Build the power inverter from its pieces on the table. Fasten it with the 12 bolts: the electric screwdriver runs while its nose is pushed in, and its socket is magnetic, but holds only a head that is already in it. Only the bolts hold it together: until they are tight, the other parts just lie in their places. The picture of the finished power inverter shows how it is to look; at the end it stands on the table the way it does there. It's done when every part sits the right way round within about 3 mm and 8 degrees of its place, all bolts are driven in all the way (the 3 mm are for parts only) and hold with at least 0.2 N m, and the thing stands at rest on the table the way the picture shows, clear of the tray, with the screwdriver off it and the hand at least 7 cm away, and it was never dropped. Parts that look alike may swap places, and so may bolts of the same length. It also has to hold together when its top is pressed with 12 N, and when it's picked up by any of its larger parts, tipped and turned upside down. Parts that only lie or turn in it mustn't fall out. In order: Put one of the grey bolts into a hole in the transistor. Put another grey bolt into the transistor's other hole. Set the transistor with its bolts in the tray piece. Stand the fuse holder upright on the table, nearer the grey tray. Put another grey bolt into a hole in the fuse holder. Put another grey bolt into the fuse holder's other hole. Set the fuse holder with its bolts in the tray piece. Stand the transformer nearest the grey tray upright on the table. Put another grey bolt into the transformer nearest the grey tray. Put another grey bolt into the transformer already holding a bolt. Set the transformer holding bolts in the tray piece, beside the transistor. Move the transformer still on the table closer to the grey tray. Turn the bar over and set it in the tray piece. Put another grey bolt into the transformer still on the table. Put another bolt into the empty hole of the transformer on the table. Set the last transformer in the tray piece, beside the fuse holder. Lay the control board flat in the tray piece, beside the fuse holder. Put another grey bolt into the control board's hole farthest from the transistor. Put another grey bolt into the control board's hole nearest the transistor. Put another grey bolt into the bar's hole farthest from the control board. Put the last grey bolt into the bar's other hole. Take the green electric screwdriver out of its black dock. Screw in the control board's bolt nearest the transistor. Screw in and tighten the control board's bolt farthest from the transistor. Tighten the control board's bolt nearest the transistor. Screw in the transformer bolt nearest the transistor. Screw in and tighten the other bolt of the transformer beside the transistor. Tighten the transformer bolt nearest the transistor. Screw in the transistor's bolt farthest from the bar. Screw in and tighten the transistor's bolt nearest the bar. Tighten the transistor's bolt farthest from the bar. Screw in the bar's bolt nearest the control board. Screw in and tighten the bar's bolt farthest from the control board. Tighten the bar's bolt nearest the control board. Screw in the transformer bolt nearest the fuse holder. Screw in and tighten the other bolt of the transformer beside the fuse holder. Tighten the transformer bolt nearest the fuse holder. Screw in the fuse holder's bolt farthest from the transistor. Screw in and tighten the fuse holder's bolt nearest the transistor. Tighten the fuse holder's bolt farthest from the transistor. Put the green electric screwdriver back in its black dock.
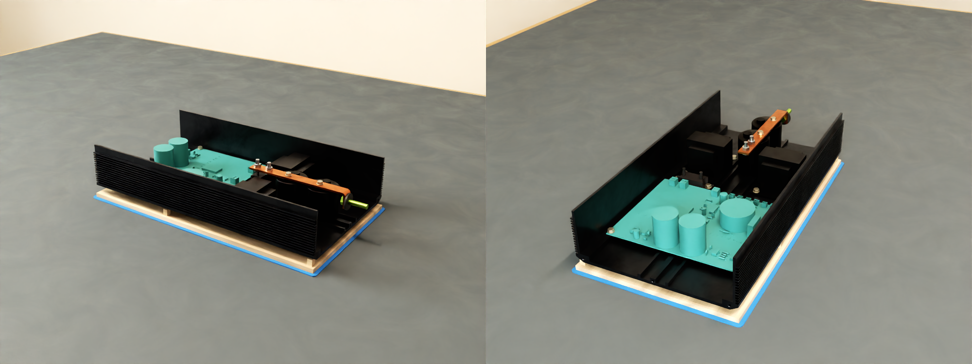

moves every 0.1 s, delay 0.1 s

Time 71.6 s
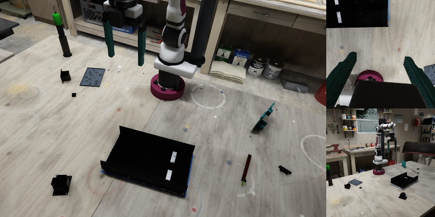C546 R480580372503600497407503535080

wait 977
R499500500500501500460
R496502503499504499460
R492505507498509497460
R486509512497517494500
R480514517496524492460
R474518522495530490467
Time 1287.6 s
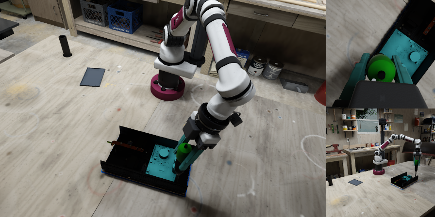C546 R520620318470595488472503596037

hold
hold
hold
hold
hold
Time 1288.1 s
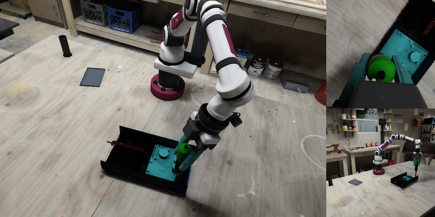C546 R520620318470595488472503596037

hold
hold
hold
hold
hold
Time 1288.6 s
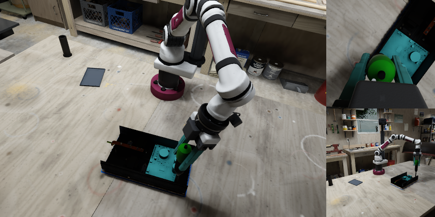C546 R520620318470595488472503596037

hold
hold
hold
hold
hold
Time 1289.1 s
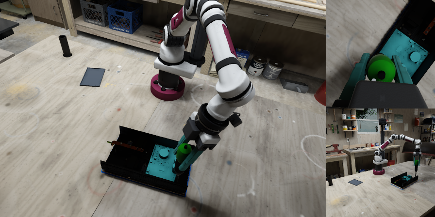C546 R520620318470595488472503596037

hold
hold
hold
hold
hold
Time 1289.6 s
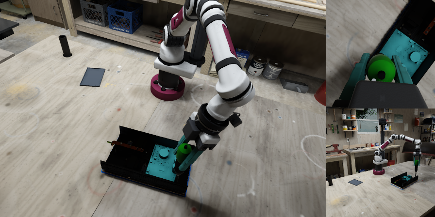C546 R520621318470595488472503596037

R500503500
hold
R500503500
R500503500
hold
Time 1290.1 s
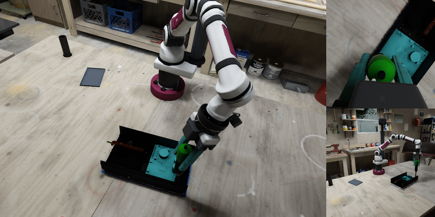C546 R520621318470595488472503596037

R500503500
hold
R500503500
hold
R500503500
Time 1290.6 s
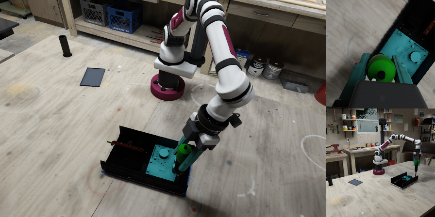C546 R520621318470595488472503596037

hold
hold
hold
R500503500
hold
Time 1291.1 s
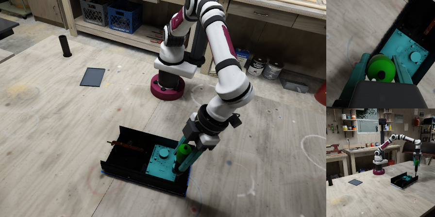C546 R520621318470595488472503596037

hold
R500503500
hold
hold
hold
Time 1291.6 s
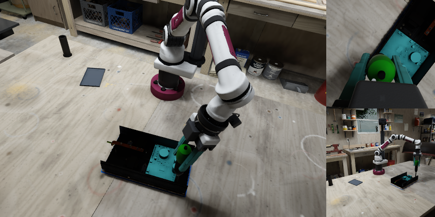C546 R520621318470595488472503596037

hold
hold
hold
hold
hold
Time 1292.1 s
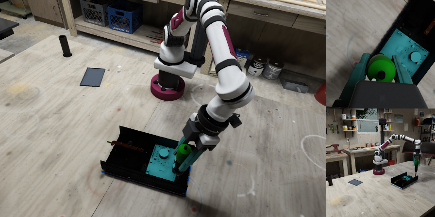C546 R520621318470595488472503596037

hold
hold
hold
hold
hold
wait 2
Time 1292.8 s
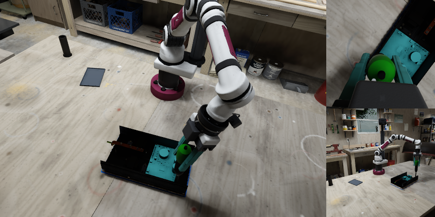C546 R520621318470595488472503596037

hold
hold
hold
hold
hold
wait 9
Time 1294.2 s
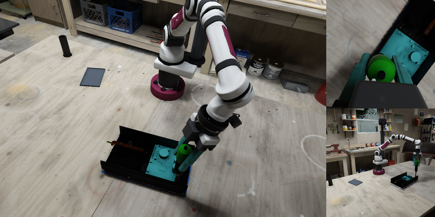C546 R520621318470595488472503596037

hold
hold
hold
hold
hold
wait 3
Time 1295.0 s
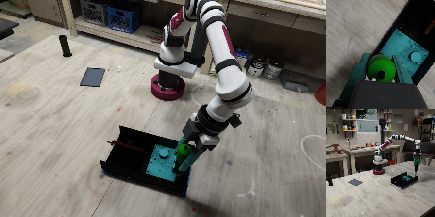C546 R520621318470595488472503596037

hold
hold
hold
hold
hold
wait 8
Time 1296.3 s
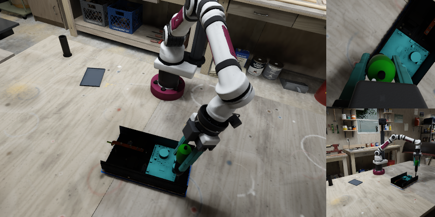C546 R520621318470595488472503596037

hold
hold
hold
hold
hold
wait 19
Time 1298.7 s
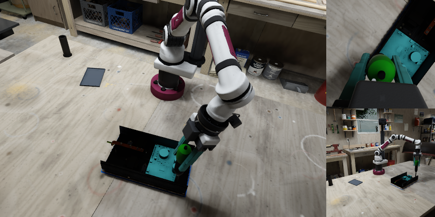C546 R520621318470595488472503596037

hold
hold
hold
hold
hold
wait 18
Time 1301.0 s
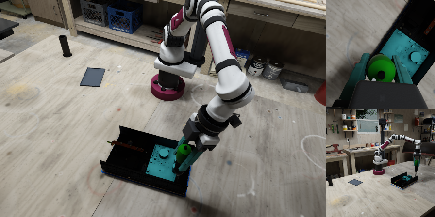C546 R520621318470595488472503596037

hold
hold
hold
hold
hold
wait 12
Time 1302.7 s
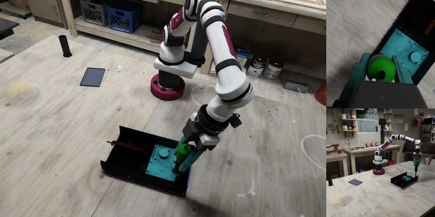C546 R520621318470595488472503596037

hold
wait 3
R500502500
R500500500
R499496501
R498492503
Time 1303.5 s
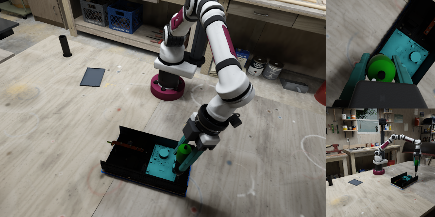C546 R520621318470595488472503596037

R496487510
R492484519
R487486530
R483488539
R480492544
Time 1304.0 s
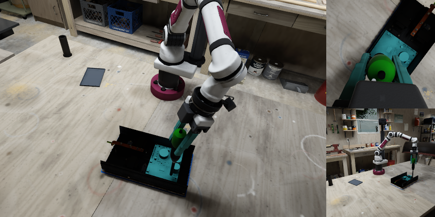C546 R514614330471595487472504596037

R479495547
R480499547
R481503544
R486506536
R491508526
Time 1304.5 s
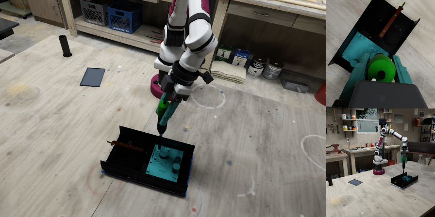C546 R505615353471595487472504596037

R495508516
R498506508
R500503503
R500502501
hold
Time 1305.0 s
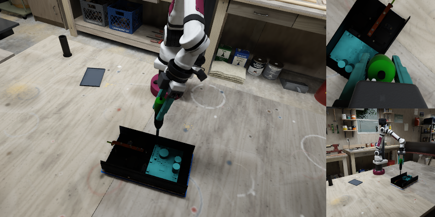C546 R504618357470595489472503596037

hold
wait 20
R501500500
R501501500
R500502499
R500502499
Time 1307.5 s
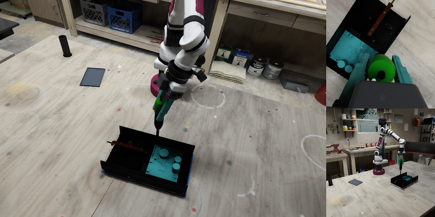C546 R504619357470595488472503596037

R500501500
R501501501
R500503501
R500504500
R500504500
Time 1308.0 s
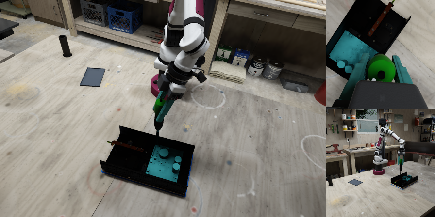C546 R504620357470595488472503596037

hold
hold
hold
hold
R500503500
